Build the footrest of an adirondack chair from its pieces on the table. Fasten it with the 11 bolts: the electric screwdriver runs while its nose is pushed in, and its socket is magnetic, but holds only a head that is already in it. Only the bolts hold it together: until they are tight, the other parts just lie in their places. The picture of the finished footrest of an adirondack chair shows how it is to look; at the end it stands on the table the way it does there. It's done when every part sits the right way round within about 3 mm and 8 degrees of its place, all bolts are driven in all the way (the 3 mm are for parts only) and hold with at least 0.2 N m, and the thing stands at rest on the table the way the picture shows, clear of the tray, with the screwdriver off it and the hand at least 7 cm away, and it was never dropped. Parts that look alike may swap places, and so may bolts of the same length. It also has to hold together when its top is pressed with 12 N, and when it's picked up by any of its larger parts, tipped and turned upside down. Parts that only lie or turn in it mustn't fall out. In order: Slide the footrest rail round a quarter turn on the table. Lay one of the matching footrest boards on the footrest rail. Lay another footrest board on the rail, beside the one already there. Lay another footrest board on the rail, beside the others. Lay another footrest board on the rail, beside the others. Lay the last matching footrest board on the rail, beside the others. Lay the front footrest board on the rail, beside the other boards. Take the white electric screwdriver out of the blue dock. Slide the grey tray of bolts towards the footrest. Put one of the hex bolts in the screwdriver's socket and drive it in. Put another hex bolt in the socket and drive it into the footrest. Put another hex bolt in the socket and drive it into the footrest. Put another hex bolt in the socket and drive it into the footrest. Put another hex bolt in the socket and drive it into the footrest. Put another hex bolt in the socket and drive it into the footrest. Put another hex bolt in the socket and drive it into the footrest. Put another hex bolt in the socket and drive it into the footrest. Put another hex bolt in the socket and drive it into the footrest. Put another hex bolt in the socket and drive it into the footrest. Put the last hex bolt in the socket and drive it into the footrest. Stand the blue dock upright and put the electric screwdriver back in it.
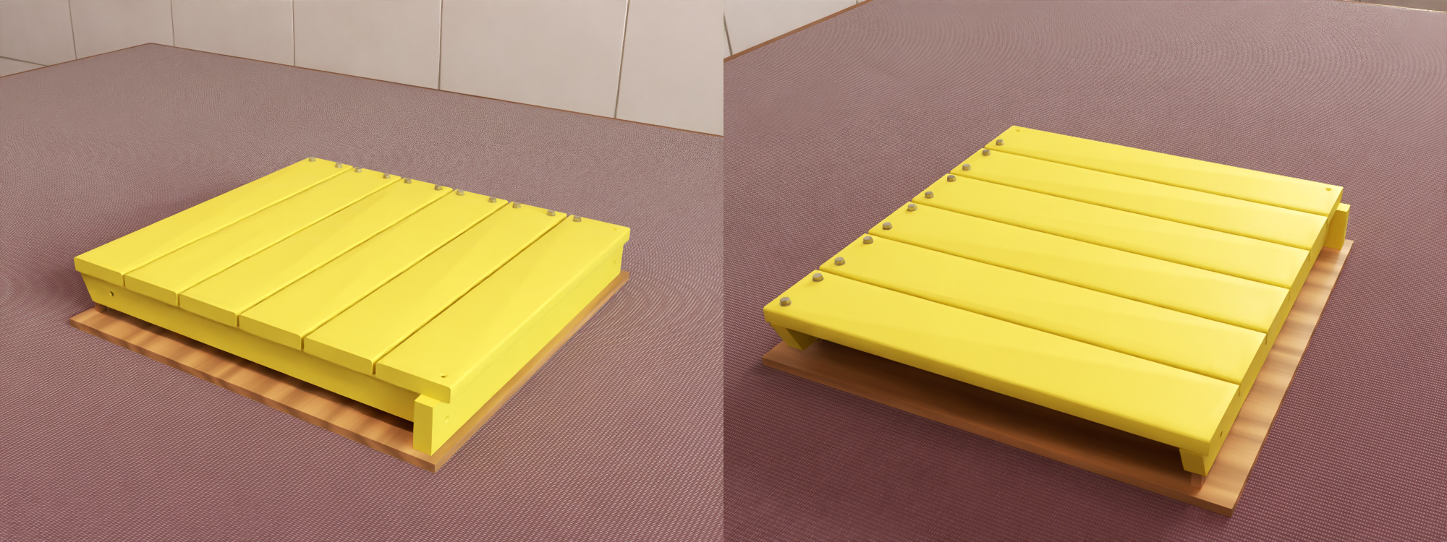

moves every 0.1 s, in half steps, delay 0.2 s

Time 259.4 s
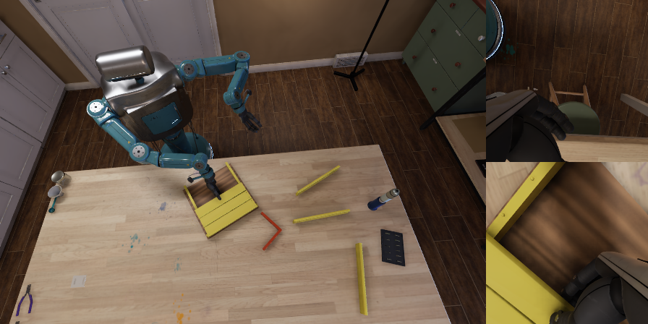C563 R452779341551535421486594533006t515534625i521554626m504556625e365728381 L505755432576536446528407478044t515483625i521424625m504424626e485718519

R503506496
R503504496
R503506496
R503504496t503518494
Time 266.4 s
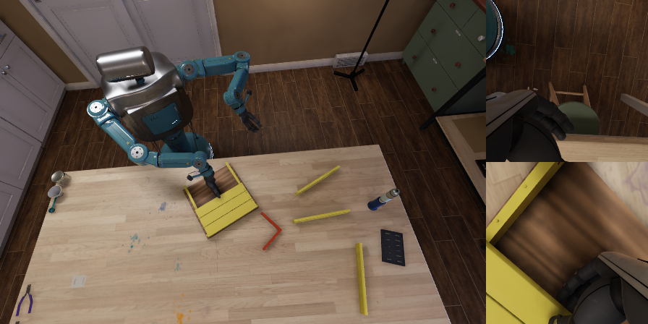C563 R450778345551536422486593533020t515529625i521564626m504564625e362727377 L505755432576536446528407478044t515483625i521424625m504424626e485719519

R481432533i500507500
R484424529
R485424524m500501500
R489440516
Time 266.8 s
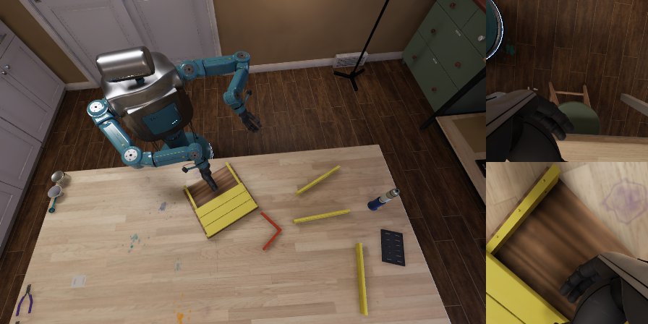C563 R445766352551536422486593533044t515517625i521576626m504576625e358722372 L505755432576536446528407478044t515483625i521424625m504424626e485719519

R494460511
R497480505
hold
R500498500
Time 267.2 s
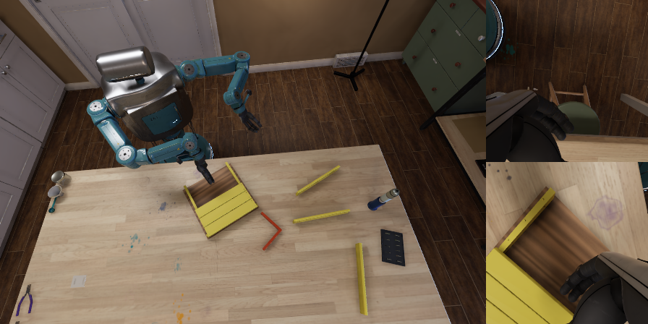C563 R443756355551536422485593533045t515517625i521576626m504577625e357718371 L505755433576536446528407478044t515483625i521424625m504424626e485719519

hold
hold
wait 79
Re501526506
Re503554515
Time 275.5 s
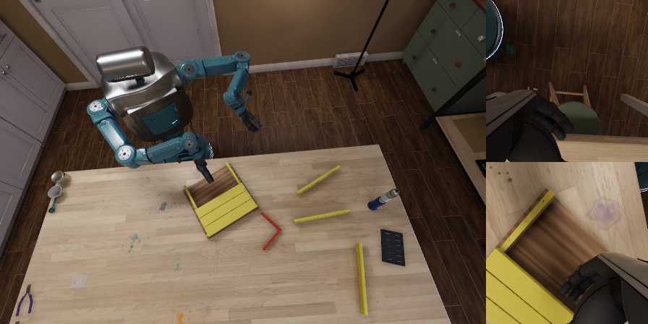C563 R443755355550536422485593533045t515517625i521576626m504577625e357718371 L505755432576536446528407478044t515483625i521424625m504424626e485719519

Re506568524
R500500500e508568530
Re511564535
Re513560539
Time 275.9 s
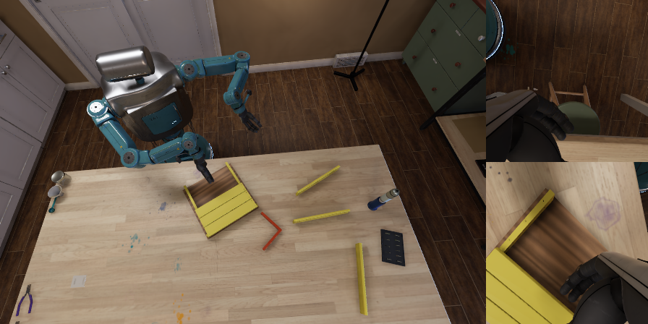C563 R443755355551536422485593534045t515517625i521576626m504577625e359730375 L505755432576536446528407478044t515483625i521424625m504424626e485719519

Re516556544
Re517550550
R500500500498500500500e518544553
Re513528539
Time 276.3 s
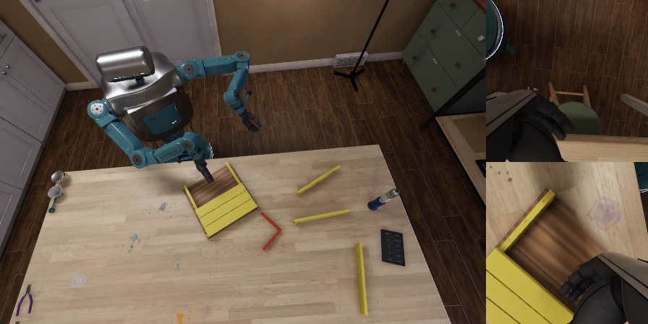C563 R443755355551537422485593534045t515517625i521576626m504577625e362742384 L505755432576536446528407478044t515483625i521424625m504424626e485719519

hold
hold
hold
hold
